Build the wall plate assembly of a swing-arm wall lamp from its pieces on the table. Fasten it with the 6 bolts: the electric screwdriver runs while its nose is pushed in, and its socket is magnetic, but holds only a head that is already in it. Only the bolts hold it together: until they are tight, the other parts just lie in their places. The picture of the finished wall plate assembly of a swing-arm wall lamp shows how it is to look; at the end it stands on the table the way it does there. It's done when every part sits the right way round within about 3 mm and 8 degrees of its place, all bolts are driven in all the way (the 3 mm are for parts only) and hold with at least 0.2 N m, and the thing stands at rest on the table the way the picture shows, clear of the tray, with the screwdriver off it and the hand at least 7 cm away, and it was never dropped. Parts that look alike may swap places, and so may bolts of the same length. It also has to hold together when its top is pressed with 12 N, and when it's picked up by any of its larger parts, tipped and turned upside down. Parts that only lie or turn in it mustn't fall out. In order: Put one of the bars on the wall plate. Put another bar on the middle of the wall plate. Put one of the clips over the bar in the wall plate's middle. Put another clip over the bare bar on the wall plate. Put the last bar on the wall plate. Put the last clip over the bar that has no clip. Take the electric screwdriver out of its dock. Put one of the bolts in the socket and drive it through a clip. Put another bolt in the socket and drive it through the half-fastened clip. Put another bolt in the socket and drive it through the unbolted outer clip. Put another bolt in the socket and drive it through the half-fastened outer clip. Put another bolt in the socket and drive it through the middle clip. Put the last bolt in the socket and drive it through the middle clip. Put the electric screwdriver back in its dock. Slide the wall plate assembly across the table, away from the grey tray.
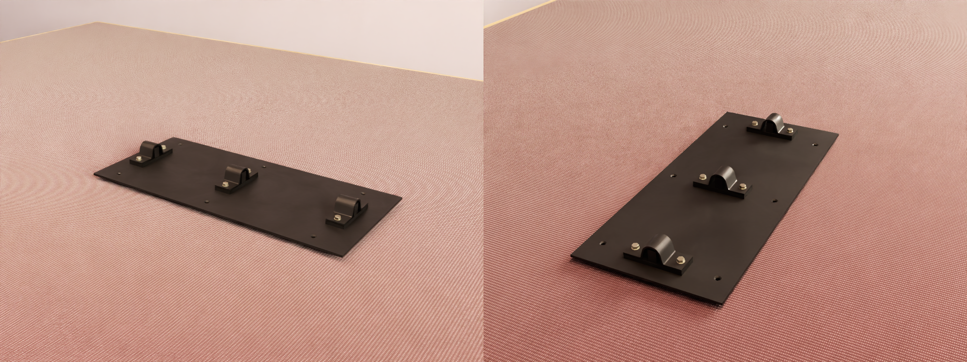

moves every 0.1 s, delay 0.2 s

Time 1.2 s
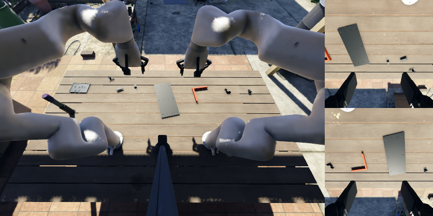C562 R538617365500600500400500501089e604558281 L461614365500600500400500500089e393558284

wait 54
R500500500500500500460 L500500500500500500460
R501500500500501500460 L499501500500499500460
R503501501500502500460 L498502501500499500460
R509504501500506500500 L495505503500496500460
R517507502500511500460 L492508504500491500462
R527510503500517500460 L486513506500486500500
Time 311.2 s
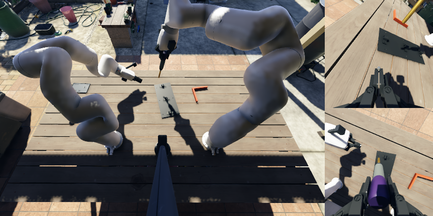C562 R502618402480598503591517537034e571557309 L459677405581558494516467407002e404568332

L538496499521514492500
L536495498514509495500
L530493498507504497500
L528493497503502499500
L521494498
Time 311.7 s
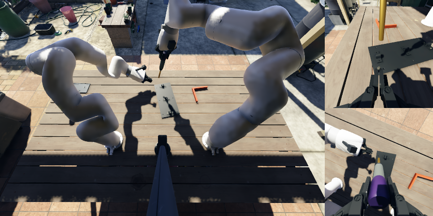C562 R502618402480598503591517537034e571557309 L479674404586550492491499400002e406570336

L517493498
L510495499
L505498499
L502499500
hold
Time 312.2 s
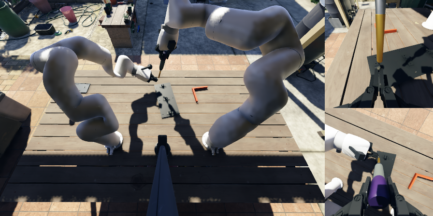C562 R502618402480598503591517537034e571557309 L487672403586550492491500400002e408569335

hold
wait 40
L500499500
L501498500
L502495499
L502493498
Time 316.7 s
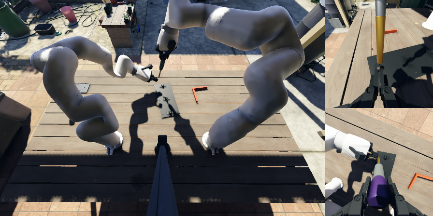C562 R502618402480598503591517537034e571557309 L487671403586550492491500400002e409569335

L502493499
L501494499
L501495499
L501497500
hold
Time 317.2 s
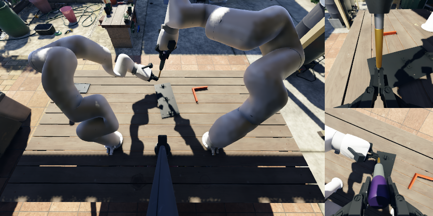C562 R502618402480598503591517537034e571557309 L488668403586550492491500400002e409567333

hold
L501499500
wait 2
R500500500500500501500
hold
R500500500
hold
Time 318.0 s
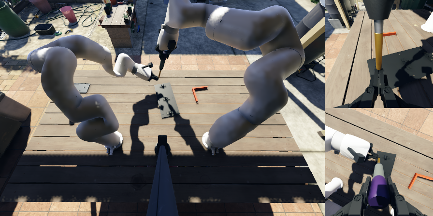C562 R502618402479598503591518537034e571557309 L488668403586550492491500400002e409567333

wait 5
R501498500
hold
R501498500500498500500
R500499500501495500500
R500499500502490500500 L499500500
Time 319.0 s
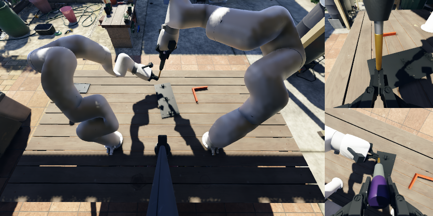C562 R502618402479598503591518538034e571557309 L488668403586550492491500400002e409567333

R500499500503485499500
R500499500503483499500
R501499500503483499500
R501499500504483499500
R501499500504483499500
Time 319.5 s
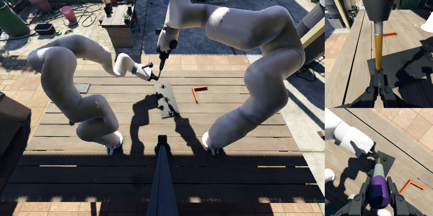C562 R502618402479598503575515565034e571557309 L488668403586550492491500400002e409567333

R501499500504483499500
R501499500503483499500
R501499500504482499500
R500499500504483499500
R500499500504483499500
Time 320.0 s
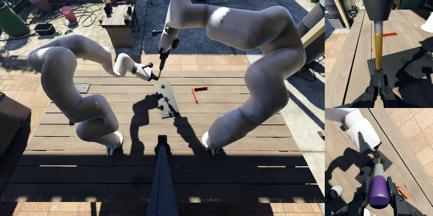C562 R502618402478598502552509585034e571557309 L488668403586550492491500400002e409567333

R500499500504483499500
R501500499504483499500
R501500500504483499500
R500499500503483499500
R500499500503483499500
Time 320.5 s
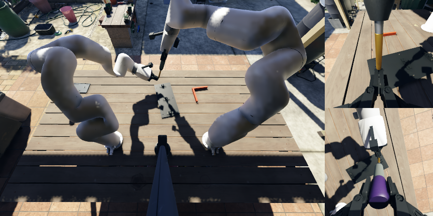C562 R502618401478598502522503598034e572557309 L488668403586550492491500400002e409567333

R501499500504483499500
R500499500504483499500
R501499500504484499500
R500499500504485499500
R500499500503491499500
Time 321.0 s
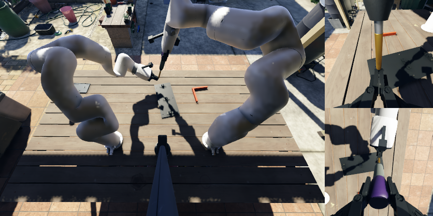C562 R502618401478598501486495599034e572557309 L488668403586550492491500400002e409567333

R500500501501497499500
hold
hold
hold
hold
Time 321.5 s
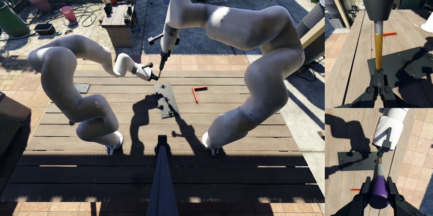C562 R502618402478598501480495598034e571557310 L488668403586550492491500400002e409567333

hold
hold
hold
L500500500
hold
L500501500
R500499500
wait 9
L499501499
hold
hold
hold
hold
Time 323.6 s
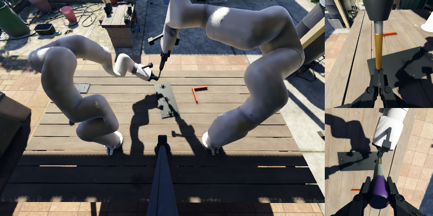C562 R502618401478598501480495598034e571557310 L488668403586550492491500400002e409567333

hold
hold
hold
hold
hold
hold
hold
L500500500
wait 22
L500500500500500500514
L500500500500500500504
hold
hold
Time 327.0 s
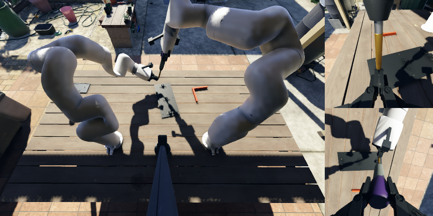C562 R502618402479598502481494598034e571557310 L488668403586550492491500400011e409567333

hold
hold
hold
hold
L500500500
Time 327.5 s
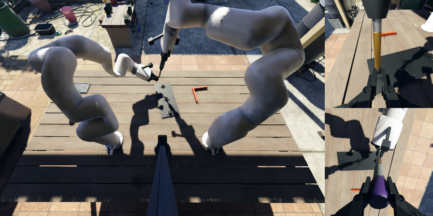C562 R502618402479598502480494598034e571557310 L488668403586550492491500400010e409567333

hold
hold
hold
hold
hold
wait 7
